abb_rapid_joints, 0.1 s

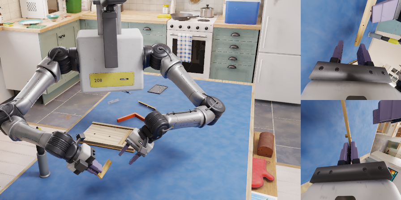R joints 61 34 -67 88 -78 66 -139, 556 -77 164, -8 70 -71, 2 71 70, 6. L joints 57 33 -64 103 85 -66 38, 506 36 176, 0 -65 -76, -35 -71 61, 40. Torso joints 486. Base. Camera 1550 -24 877, -90 13 -41, 14 99 0
T_ROB_R: MoveAbsJ [60.9,34.2,-67.1,87.8,-78.5,65.5,-139.4], vmax, fine, tool0;
T_ROB_R: g_MoveTo 5.8;
T_ROB_L: MoveAbsJ [57.0,32.9,-64.0,102.6,84.6,-66.5,38.1], vmax, fine, tool0;
T_ROB_L: g_MoveTo 39.7;
Set_torso [485.7];
Set_base [0.0,0.0,0.0];

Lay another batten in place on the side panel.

T_ROB_R: MoveAbsJ [60.9,33.9,-67.0,87.9,-78.3,65.6,-140.1], vmax, fine, tool0;
T_ROB_R: g_MoveTo 0.0;
T_ROB_L: MoveAbsJ [56.0,28.6,-63.7,100.4,83.5,-63.5,39.0], vmax, fine, tool0;
